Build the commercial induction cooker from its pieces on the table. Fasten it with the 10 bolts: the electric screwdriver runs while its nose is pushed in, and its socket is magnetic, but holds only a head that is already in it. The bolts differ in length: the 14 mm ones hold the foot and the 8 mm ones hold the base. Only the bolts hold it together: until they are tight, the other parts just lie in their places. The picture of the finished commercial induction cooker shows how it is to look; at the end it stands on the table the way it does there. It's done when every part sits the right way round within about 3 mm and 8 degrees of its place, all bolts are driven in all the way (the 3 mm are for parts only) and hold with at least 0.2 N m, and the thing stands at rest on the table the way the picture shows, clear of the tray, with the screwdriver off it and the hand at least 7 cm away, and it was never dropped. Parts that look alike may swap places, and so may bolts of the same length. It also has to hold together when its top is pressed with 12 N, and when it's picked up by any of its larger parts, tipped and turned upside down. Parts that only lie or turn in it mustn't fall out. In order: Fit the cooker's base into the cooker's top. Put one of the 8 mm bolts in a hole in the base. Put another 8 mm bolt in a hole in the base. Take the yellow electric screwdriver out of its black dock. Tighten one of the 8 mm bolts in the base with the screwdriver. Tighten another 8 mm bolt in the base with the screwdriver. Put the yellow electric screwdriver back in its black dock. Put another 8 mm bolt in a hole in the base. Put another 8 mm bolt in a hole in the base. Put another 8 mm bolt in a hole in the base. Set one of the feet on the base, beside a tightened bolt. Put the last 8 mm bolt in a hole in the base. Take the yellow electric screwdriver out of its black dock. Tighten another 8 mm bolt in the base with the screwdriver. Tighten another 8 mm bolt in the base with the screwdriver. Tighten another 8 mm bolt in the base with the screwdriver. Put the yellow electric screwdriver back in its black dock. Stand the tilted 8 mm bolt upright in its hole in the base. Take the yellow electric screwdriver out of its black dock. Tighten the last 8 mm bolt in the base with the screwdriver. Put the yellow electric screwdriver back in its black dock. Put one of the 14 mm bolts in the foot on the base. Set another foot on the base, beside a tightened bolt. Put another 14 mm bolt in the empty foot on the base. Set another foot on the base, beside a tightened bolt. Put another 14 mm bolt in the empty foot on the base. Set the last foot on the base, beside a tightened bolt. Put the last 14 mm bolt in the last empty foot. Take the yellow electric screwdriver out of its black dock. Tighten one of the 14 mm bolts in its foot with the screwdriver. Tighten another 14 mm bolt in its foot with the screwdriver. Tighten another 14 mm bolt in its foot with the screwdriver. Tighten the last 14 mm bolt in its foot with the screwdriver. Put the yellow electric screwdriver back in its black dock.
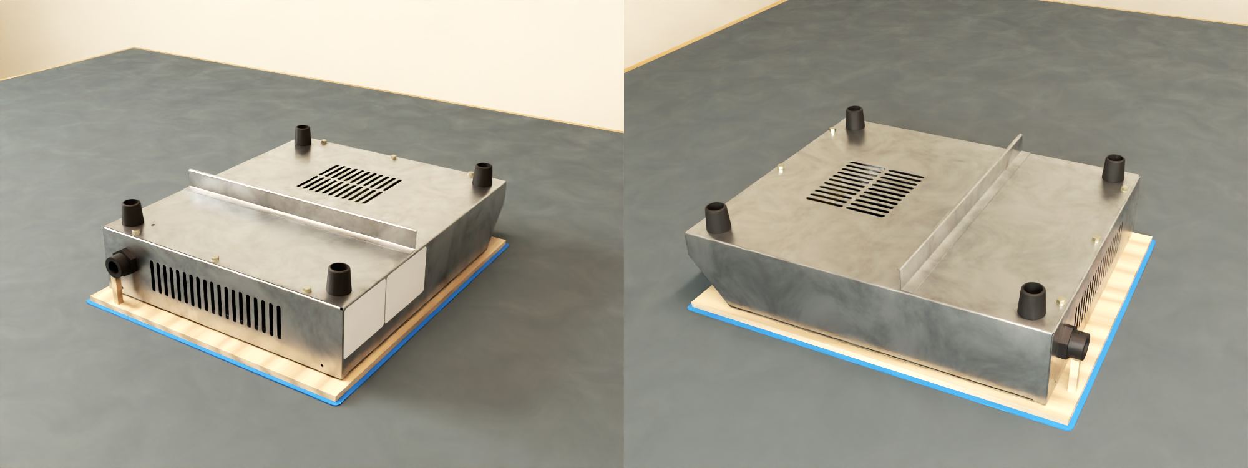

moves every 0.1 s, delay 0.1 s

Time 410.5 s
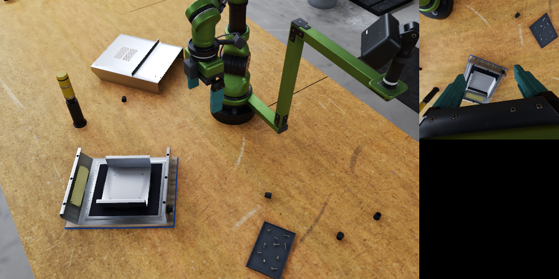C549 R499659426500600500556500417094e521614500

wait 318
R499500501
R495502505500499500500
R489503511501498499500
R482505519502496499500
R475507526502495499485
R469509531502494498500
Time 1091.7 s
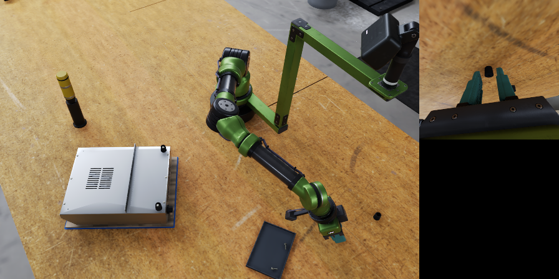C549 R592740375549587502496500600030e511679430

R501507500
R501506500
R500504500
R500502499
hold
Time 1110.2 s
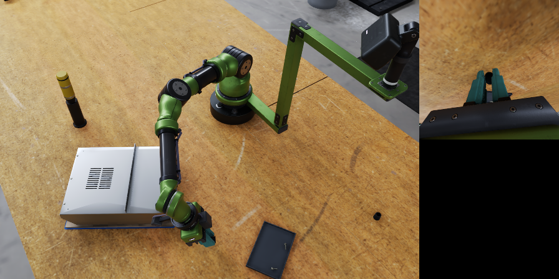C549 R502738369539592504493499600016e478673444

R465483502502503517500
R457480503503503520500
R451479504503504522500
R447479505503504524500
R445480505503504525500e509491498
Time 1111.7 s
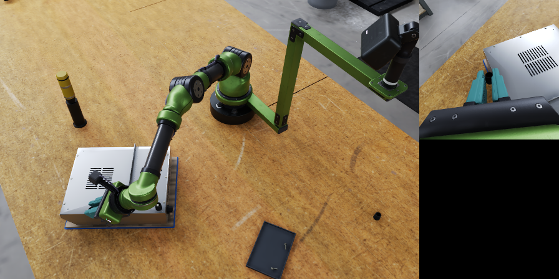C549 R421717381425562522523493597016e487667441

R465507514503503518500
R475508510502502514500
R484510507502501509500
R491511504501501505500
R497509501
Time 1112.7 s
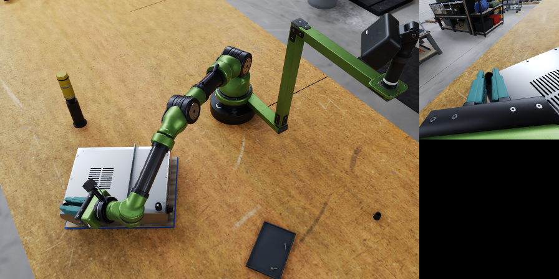C549 R403724388411534530530497595016e484681439

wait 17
R500501499
R501502499
hold
hold
R500501500
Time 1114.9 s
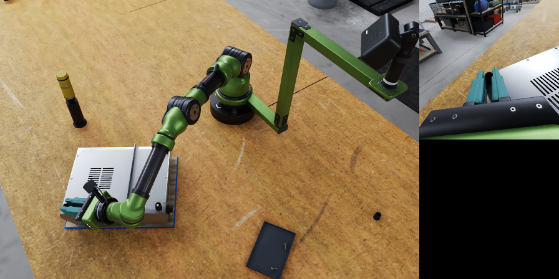C549 R403725388411534530530497595016e484682438

hold
hold
R500501500
hold
hold
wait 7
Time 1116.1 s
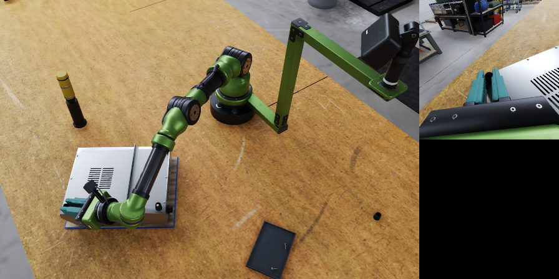C549 R403725388411534530530497595016e484682438

hold
hold
hold
hold
hold
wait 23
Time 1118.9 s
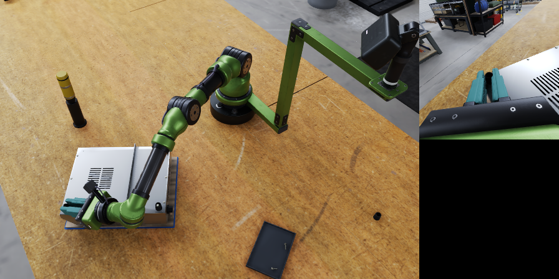C549 R403725388411534530530497595016e484682438

hold
hold
hold
hold
hold
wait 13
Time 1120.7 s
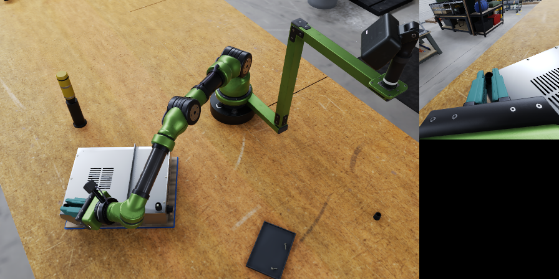C549 R403725388411534530530497595016e484682438

hold
hold
hold
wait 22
R500501500500500500515
R500501500500500500509
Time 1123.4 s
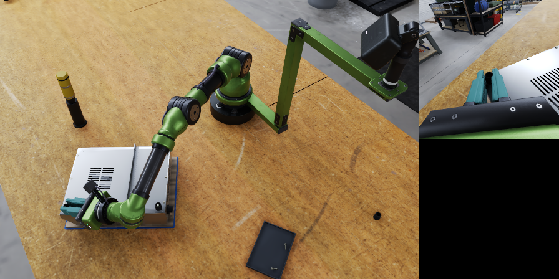C549 R403725388411534530530497595016e484682438

hold
hold
R500499500
R500497500
R500494500
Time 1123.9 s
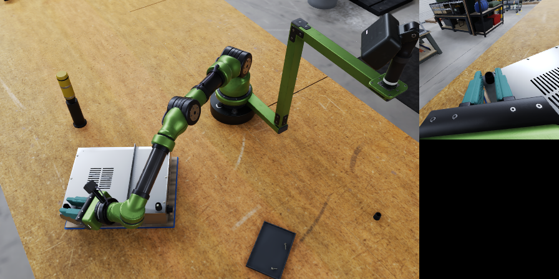C549 R403725388411534530530497595025e484682438

R500491500
R501489499
R504489498499500499500
R509490497497501498500
R515491495494502497500
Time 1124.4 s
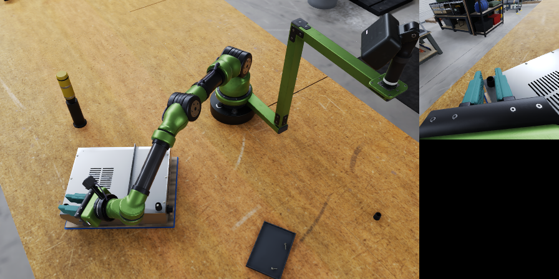C549 R405719387411536529531498595025e485677439

R523494492492503496500
R532495489490504495500
R540495486488505494497e510487498
R548496484486506492507
R552497485485508491504
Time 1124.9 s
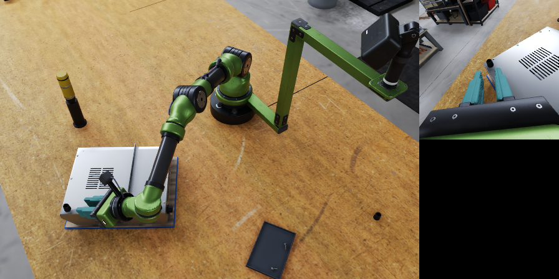C549 R421717381417549528537512592025e489671438

R553499487486508491500
R552501488486508492490
R552502489486509492495
R553503490487510491500
R555503490488510491500
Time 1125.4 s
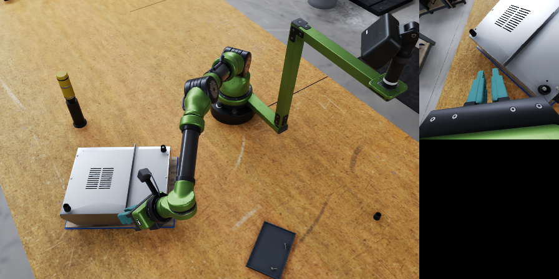C549 R453717374432570523556529577015e499663437

R555505491488510491500e509494500
R554506493488510491497
R552507493488510491500
R552508493489510491500
R553509494489511491500
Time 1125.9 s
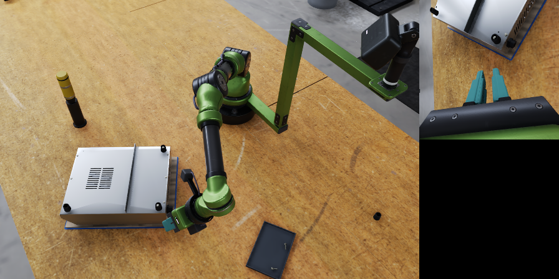C549 R482720370449584517574533558013e504660437

R554509495490511490500
R554509495490511490500
R554510494490512490500e503503498
R554510495490512490500
R554511497491512490500
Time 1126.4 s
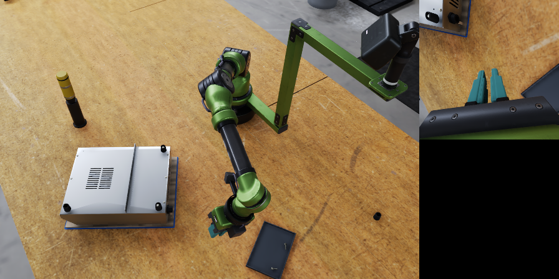C549 R509725368466594510589528537013e507660436

R554511498491513489500
R554511499491513489500
R553510499491513489500e499505498
R551510499492512489500
R545509499493511489500
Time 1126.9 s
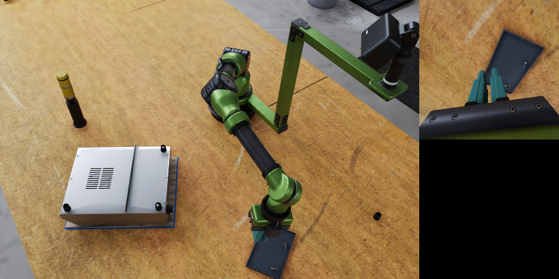C549 R538731367487599499599513511013e509661435

R538508499494510491500
R528506499495508493500
R518504500497505495500
R509502500498502497500
R504501499
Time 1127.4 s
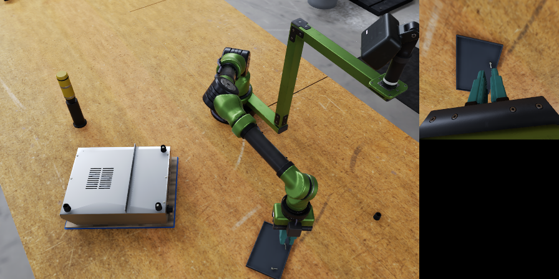C549 R554734367499600492600501496013e510664434

hold
hold
hold
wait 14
R499502503
R499506506
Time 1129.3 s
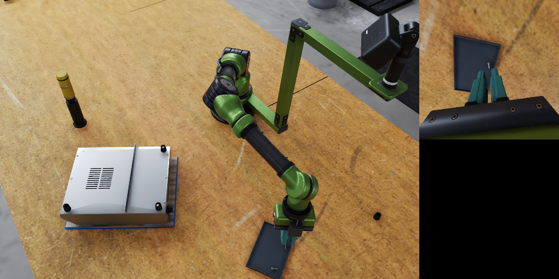C549 R555734367500600491600500496013e509664434

R500512509
R501517512e490505500
R501518511
R501515507
R501511504
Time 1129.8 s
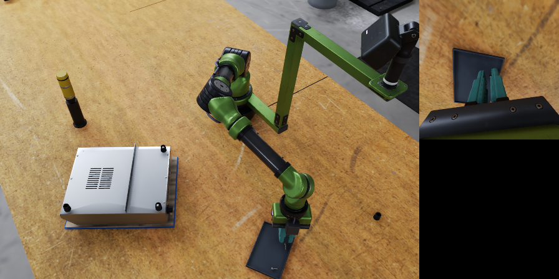C549 R555742372500600491600500496013e505666434

R500507501
R500503499
hold
R501500500
hold
R501501500
hold
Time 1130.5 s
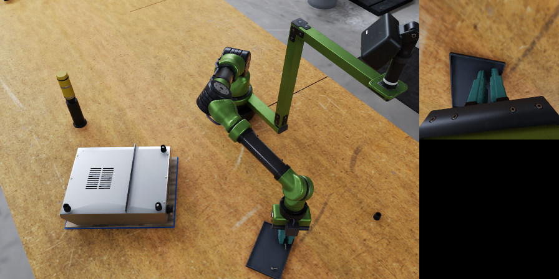C549 R555744373500600491600500496012e505667434

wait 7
R500500500500500500488
hold
hold
hold
hold
hold
hold
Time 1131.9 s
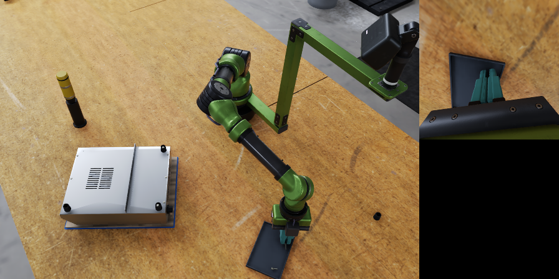C549 R555744373500600491600500496005e505667434

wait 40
R500499500
R500497500
R500494500
R500491500
R497489500500499501500
R493489500500498502500
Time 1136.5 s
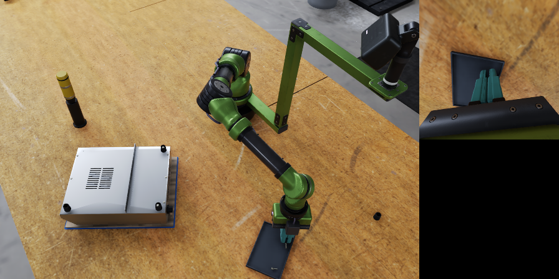C549 R555742373500600491600500496005e506665434

R486490500501496504500
R479491500501494506500
R470491501501491509500
R461490502502488512500e493489507
R454488502503486514500
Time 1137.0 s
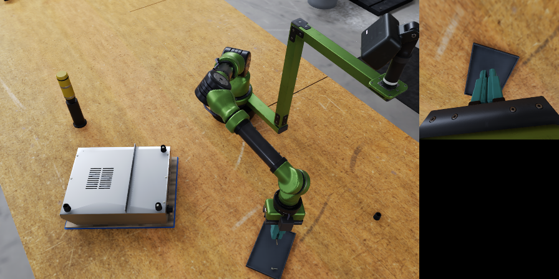C549 R544736373489599491599512508005e503659438

R449486502504485515500
R447486503504485515500
R446488503505485515500
R447489503506485515500e492489510
R447488502506485515500
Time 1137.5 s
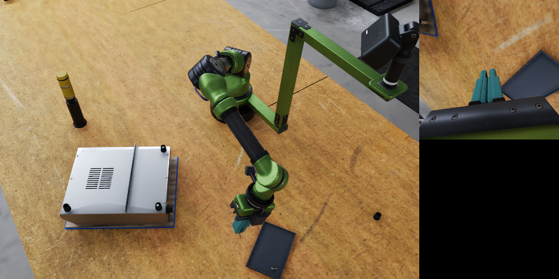C549 R518730374467594492588533534005e500652443

R446489503506486515500
R445490503507486515500
R445489503508486515500
R445488504508486515500e491493510
R446489505509487515500
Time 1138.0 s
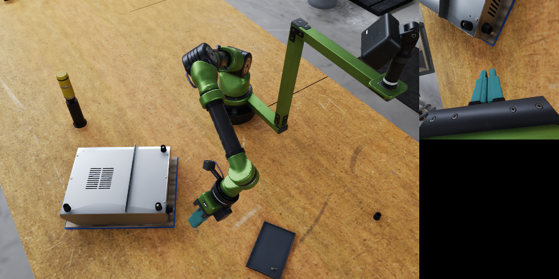C549 R486723375442581491560549563005e495646449

R446489506509488515500
R446490506510488515500
R446490506511488514500
R447491506511488514500e489500507
R447493506512488515500
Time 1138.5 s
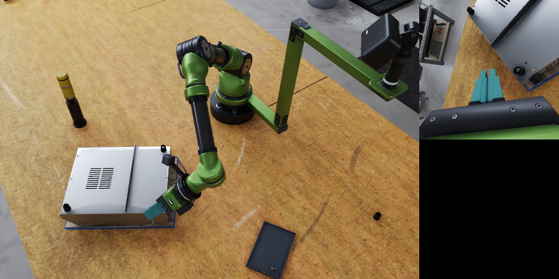C549 R459718378426566489532549581005e492644452

R448494506513489515500
R448493508513489515500
R447494510514490515500
R448496511515490515500
R451497511515491515500e487508503
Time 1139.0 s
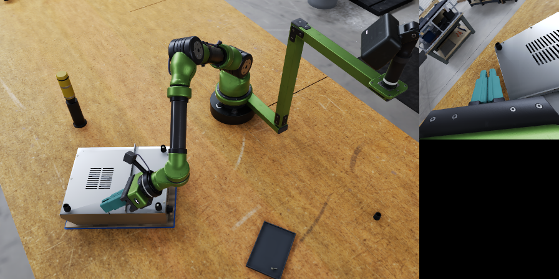C549 R427714382411544486499529596005e486646455

R453498512515492514500
R459499510514493512500
R466500507512494511500
R476503504509496508500
R485505502505498505500
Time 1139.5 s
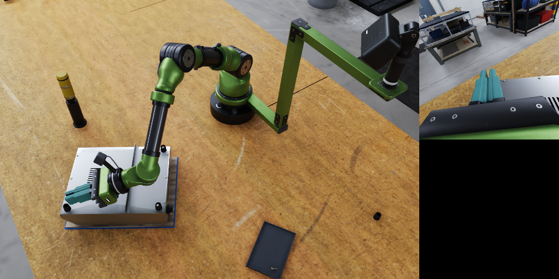C549 R406713387405528483483503599005e481650455

R493506501502499502500
R498506501
R500504500
R501502500500500500500
hold
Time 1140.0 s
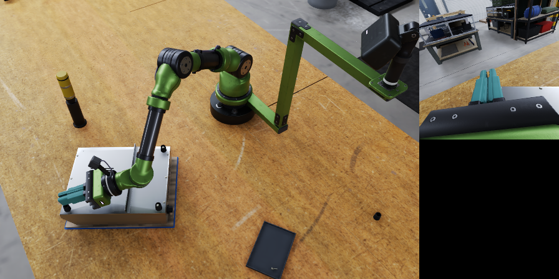C549 R402716387405524482481498598005e480653454

R500499500
hold
hold
hold
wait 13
R500502500
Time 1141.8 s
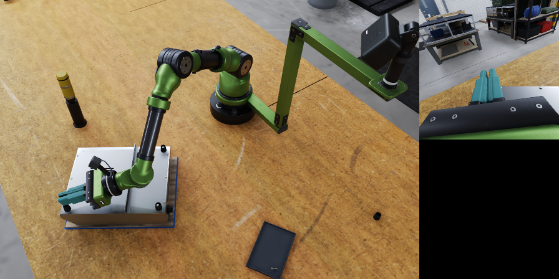C549 R402716387405524482481498598005e480653454

R501504499
R501506499
R500506500
R499505500
R500504500
